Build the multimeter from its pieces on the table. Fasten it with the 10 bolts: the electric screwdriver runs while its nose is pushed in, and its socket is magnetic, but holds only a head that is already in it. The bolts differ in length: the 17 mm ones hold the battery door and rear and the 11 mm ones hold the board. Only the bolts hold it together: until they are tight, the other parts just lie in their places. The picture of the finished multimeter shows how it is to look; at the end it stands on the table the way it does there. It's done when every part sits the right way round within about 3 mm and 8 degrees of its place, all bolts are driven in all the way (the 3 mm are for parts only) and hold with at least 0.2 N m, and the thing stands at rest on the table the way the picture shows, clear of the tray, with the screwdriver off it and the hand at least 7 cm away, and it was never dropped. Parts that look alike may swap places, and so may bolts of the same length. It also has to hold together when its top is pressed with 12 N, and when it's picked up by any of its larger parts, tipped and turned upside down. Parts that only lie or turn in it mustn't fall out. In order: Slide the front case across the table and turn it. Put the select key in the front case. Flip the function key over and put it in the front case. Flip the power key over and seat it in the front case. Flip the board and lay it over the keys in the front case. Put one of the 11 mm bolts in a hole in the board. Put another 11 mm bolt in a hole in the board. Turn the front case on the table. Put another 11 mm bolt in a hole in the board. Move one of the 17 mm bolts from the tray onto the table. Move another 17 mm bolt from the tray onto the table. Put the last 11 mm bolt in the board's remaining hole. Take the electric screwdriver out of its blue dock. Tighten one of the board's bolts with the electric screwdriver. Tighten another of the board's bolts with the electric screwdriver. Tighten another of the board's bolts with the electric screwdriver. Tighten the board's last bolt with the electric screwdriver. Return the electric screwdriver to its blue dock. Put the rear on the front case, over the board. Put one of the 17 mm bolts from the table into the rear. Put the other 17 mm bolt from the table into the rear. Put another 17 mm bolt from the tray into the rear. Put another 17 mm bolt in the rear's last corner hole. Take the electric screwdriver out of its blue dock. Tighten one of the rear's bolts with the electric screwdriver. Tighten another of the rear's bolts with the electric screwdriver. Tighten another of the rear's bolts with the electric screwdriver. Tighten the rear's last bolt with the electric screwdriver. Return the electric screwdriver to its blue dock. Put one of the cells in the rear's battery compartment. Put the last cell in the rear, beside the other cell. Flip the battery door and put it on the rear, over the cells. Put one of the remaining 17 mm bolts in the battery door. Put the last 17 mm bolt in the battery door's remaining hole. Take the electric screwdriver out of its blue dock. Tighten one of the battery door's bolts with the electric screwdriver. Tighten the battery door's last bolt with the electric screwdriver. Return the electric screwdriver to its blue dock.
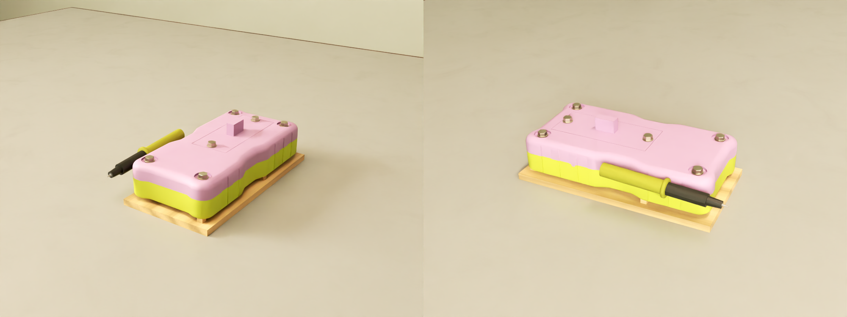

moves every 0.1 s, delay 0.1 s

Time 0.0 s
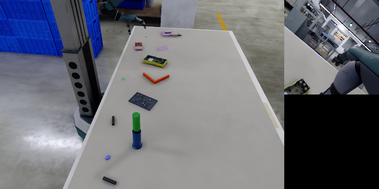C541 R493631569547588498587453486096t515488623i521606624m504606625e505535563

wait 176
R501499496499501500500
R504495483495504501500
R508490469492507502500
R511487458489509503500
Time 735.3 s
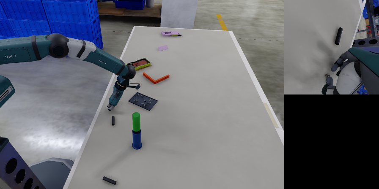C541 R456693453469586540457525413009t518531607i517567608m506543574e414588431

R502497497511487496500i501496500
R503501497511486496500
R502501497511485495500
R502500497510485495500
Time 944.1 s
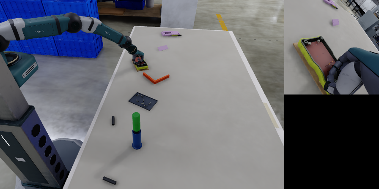C541 R494691555495600497583505556000t518538606i519552608m507544572e412591494

hold
hold
hold
hold
R500500500
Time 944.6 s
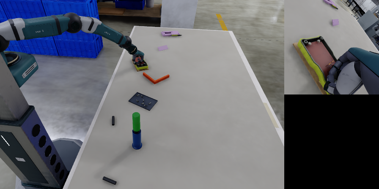C541 R494691555495600497583505556000t518538606i519552608m507544572e412591494

R500501500
hold
hold
hold
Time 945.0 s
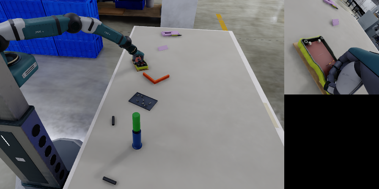C541 R494691555495600497583505556000t518538606i519552608m507544572e412591494

hold
hold
hold
Ri500501500m500500501
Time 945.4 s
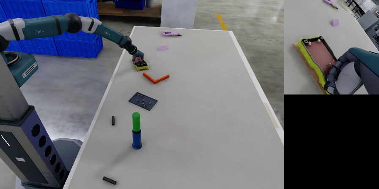C541 R494691555495600497583505556000t518538606i519552608m507544572e412591494

Ri500503500m499500502
Ri500504500
Rt500499500i499504500m500500502
hold
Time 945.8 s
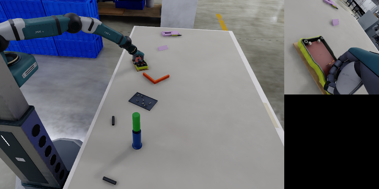C541 R494691555495600497583505556000t518538606i519555608m506544574e412591494

hold
R500499500
R500498500t500499500i500501500
R500493500
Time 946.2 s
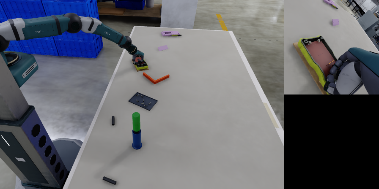C541 R494691555495600497583505556000t518537606i518557608m506544574e412591494

R500488500501500499500t500497500i500503500
R499482499502500498500
R498480498502500497500
R499485498502500497500
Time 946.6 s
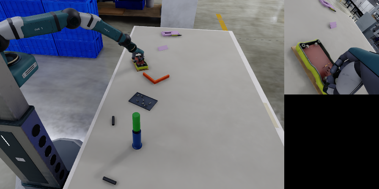C541 R493686555498600499583503556002t518534606i518560608m506544575e412586494

hold
hold
R500500500
hold
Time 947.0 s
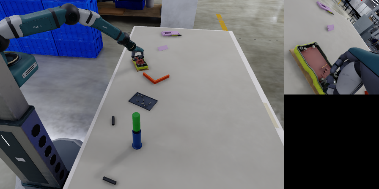C541 R493683554500600500583500556003t518534606i518560608m506544575e412580494

hold
hold
hold
hold
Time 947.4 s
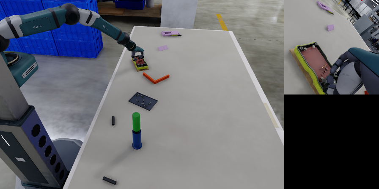C541 R493683554500600500583500556003t518534606i518560608m506544575e412580494

hold
hold
hold
hold
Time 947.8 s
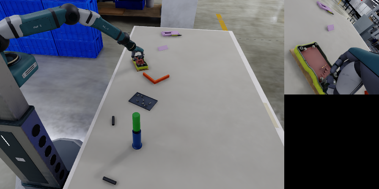C541 R493683554500600500583500556003t518534606i518560608m506544575e412580494

hold
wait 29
R500495497
R500486491
R502483479499502500500t500499500i500501500
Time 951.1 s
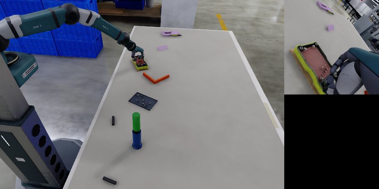C541 R493683554500600500583500556003t518534606i518560608m506544575e412579493

R503490462499503499500
R504497451498504499500t500498500i499502500
R504499447498504499500
R504499447497504499500
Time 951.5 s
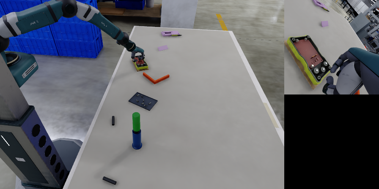C541 R494678540501600499585500553004t518533606i518561608m506544575e413569488

R504500447497504499500
R505500447498505499500t500498501i500501500
R505500446498505499500
R505500446497505499500t500498500i500501500
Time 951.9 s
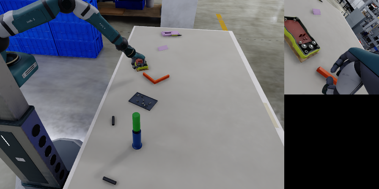C541 R496678519503600496588500547006t518532606i518562608m506544575e415561479

R505501446497505499500i500501500
R505500447498506499500t500499500i500502500
R505500446498506499500i500501500
R504500446497506500500t500499500i500501500
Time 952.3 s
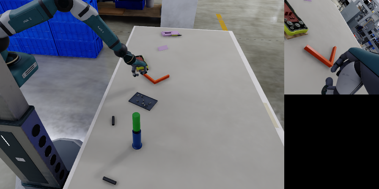C541 R497678497504600492591499540009t518530606i518564608m506544575e417557469

R504500446497505500500t500499500
R504500446497506499500t500498500i500501500
R504500447497506499500
R504501447497506500500i500502500
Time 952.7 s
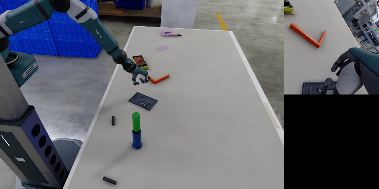C541 R499678475504599489594500533010t518529606i518565608m506544575e419554459

R503505448497506500500
R503513457498505500500
R502523476
R501524491
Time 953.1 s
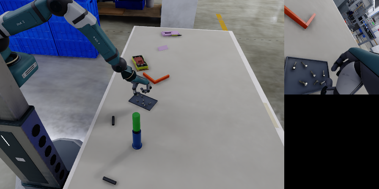C541 R500680455503599485597500525012t518528606i518567608m506544575e420556450

R501514498
hold
hold
hold
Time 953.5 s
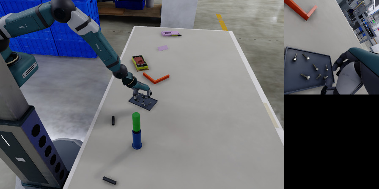C541 R500687453503599485597501524012t518528606i518567608m506544575e422561449

hold
hold
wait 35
R500502500499499500500
R500506501496494500500
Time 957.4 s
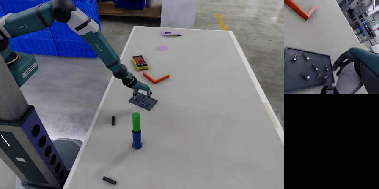C541 R500687453503599484597501524012t518528606i518567608m506544575e422561449

R500510502493490500500t500499500
R500513503491487500500
R500516503491487501500
R500518503493490501500
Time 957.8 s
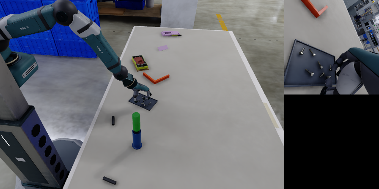C541 R500691453506597475592504538013t518527606i518567608m506544575e423564449

R500516502496494500500
R500508501
hold
R500500500500500500500
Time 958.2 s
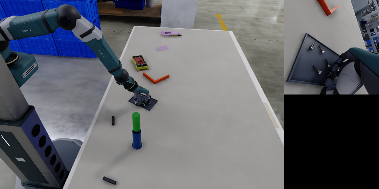C541 R501696454508595471589507545013t518527606i518567608m506544575e424569450

hold
hold
R500501500
R500503500
R500504500
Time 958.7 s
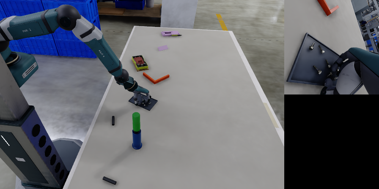C541 R501696454507595471589507545013t518527606i518567608m506544575e425569450

hold
Ri499501500
hold
Ri499501501
hold
Rt500505500i500496501
hold
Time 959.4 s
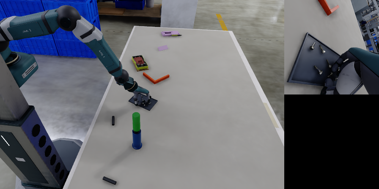C541 R501697454508595471589507545013t518527606i517566607m506544575e425570450

Ri501496501
Rt500502500i501495500
hold
Rt500502500i500495500
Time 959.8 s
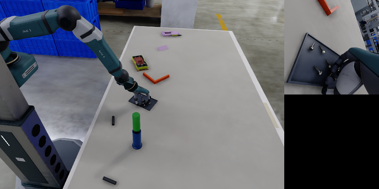C541 R501697454508595471589506545006t518532606i518562608m506544575e425570450

Rt500502500i500496501
Rt500503500i500496501
Rt500503500i500496501
Rt500503500i501495500
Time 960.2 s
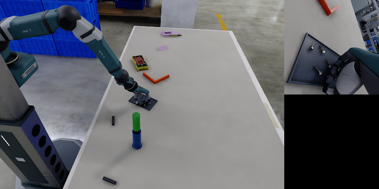C541 R501697454508595471589506545001t518535607i519557608m506544574e425570450

Rt500499499i500500499
Rt500501498i500498498m500500499
Rt501502498m500500497
Rt501503499
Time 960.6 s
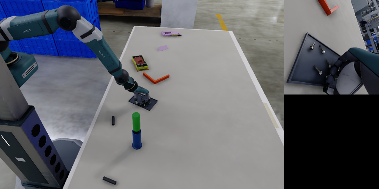C541 R501697454508595471589507545000t517535606i519555607m506544574e425570450

Ri500497500m500500497
Rm500500497
Rt500503499m500500497
Rm500500497
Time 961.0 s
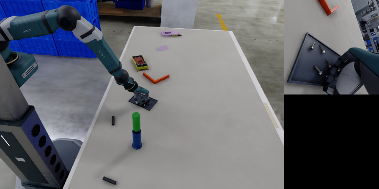C541 R501697454508595471589507545000t518535606i519554607m507544571e425570450

hold
hold
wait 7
Ri501497499
hold
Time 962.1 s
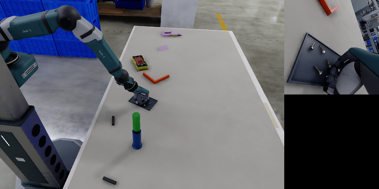C541 R501697454508595471589507545000t517536606i519554607m507544568e425570450

hold
Ri500497499
hold
hold
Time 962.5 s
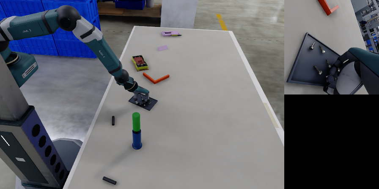C541 R501697454508595471589507545000t517536606i519554607m507544567e425570450

R499498499t501504499
R499494499
R500489500
R500486500t501505498i501496498m500500499
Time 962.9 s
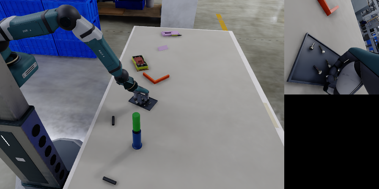C541 R501696454507595471589507545000t518536606i519554608m507544567e424569450

R500489500i501495498m500501498
Rt501506497i501494497m500501498
Rt500504498i501496498m500501498
Rt500504498i501496498m500500498
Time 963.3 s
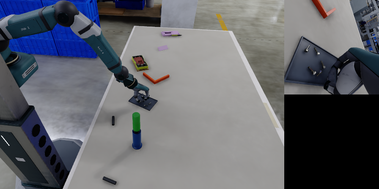C541 R501692454508595471589507545000t518539605i520551607m507545566e424565450

Rm500500498
Rt500504498
Ri500496498
hold
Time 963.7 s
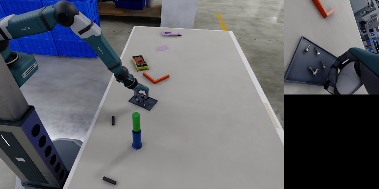C541 R501692454507595471589507545000t518539605i520550606m507545563e424565450

Rt500505498
hold
hold
Rt501505498
hold
hold
Ri501495498
hold
hold
Rt501506497
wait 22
R500499500i501495497
R500494500501502500500t501511494i501491494m500500501
R500487499503505500500t502516490i502487490
